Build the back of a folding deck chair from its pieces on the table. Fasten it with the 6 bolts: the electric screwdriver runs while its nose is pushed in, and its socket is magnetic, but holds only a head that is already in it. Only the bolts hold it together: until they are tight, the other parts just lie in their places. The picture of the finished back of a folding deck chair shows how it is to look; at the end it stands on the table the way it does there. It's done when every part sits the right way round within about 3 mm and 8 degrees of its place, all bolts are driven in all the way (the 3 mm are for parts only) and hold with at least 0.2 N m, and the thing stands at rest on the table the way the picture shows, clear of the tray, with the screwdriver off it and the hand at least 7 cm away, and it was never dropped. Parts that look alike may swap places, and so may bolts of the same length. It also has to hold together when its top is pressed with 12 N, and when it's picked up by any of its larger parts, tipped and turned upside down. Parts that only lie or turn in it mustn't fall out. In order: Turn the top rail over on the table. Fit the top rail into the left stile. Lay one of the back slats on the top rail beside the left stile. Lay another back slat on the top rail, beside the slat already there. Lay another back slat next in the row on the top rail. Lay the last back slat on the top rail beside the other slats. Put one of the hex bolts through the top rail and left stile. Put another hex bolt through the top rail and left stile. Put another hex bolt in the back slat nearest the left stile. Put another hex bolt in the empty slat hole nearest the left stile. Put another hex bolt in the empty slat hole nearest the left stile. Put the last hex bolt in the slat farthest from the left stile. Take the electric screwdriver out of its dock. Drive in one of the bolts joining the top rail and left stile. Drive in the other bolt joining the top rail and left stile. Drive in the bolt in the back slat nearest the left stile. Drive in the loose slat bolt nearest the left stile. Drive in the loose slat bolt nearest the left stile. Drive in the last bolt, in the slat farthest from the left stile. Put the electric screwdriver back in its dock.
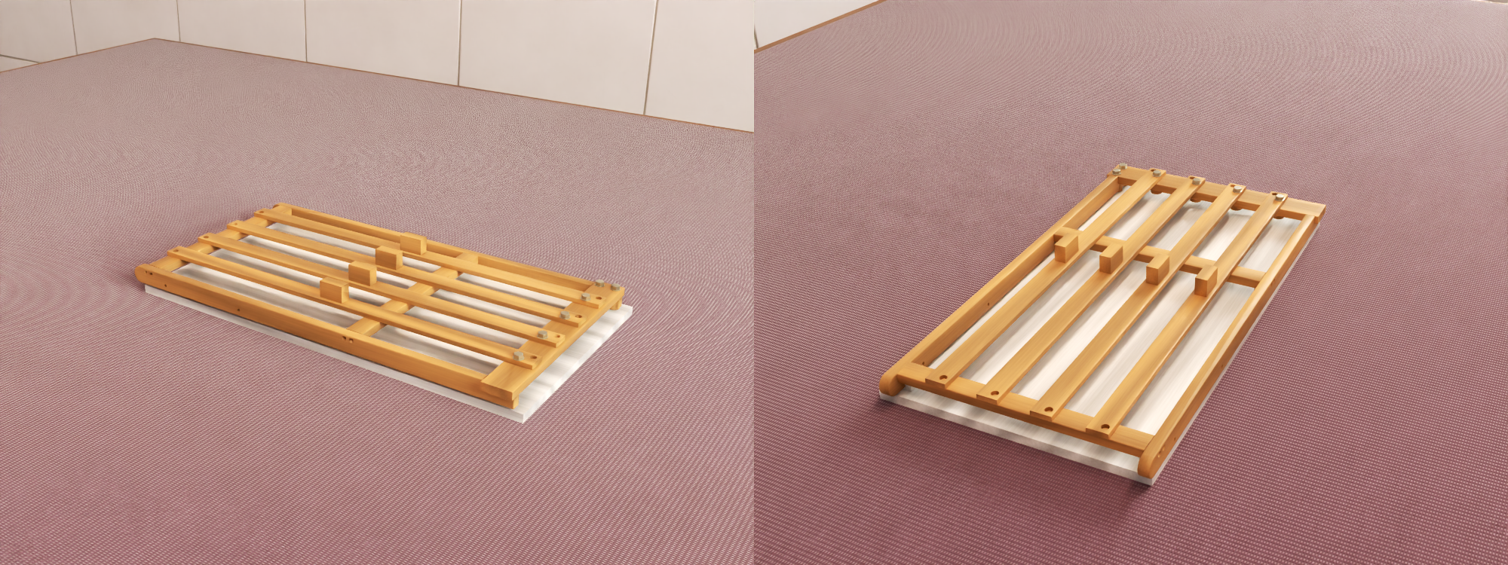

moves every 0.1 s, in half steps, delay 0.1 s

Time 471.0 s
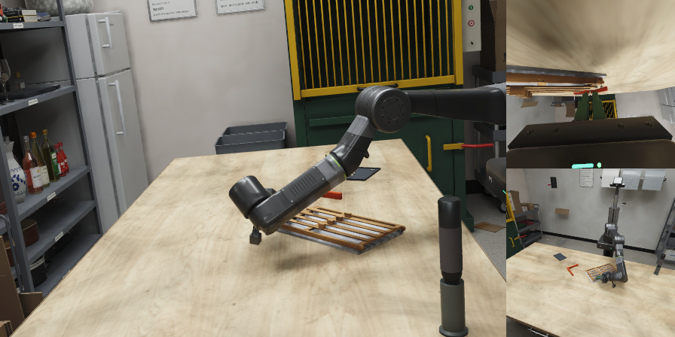C514 R504625636530550582406500534006e568556597

R511500527
R514502539500502504500
R514504539501502506500
R511504527
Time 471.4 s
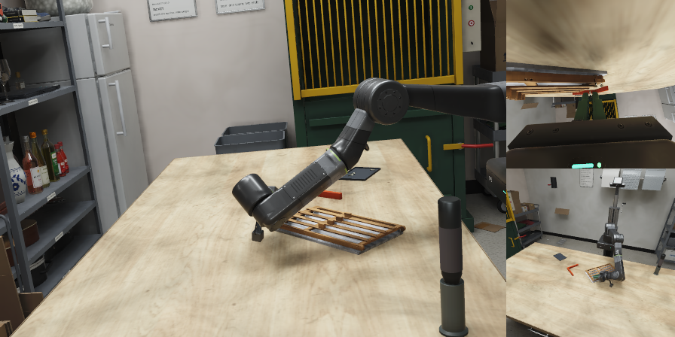C514 R506626642529550582406498535006e568552600

R507502513
R505502508
R503502508
hold
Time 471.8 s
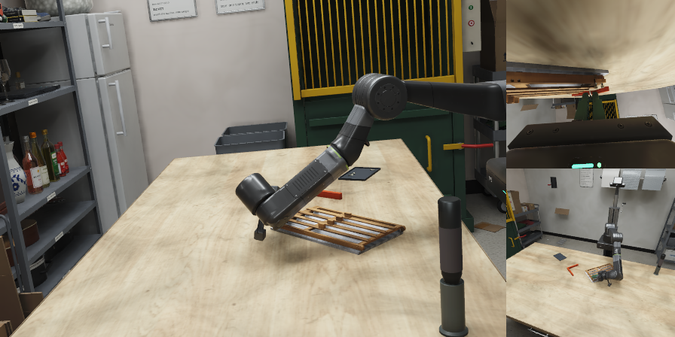C514 R508627645529550582406497535006e568549602

hold
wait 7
R504500500
hold
R504500502
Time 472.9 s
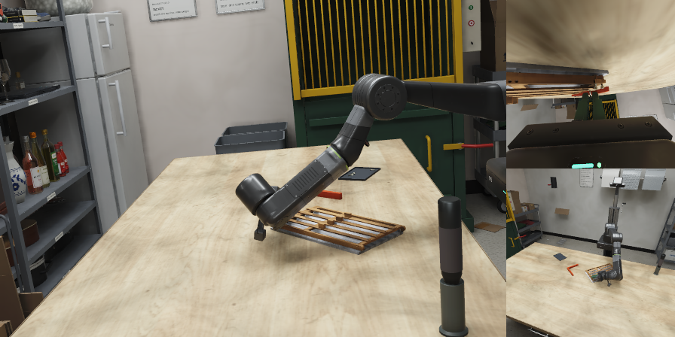C514 R508627645529550582406497535006e568549602

R502504502
R502508502
R502508502
hold
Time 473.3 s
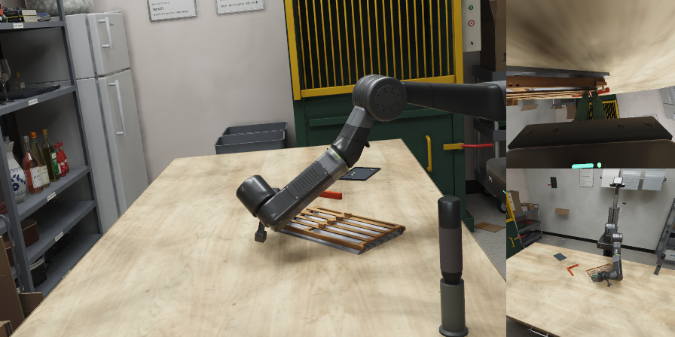C514 R508629645529550582406497535006e567550602

hold
hold
hold
hold
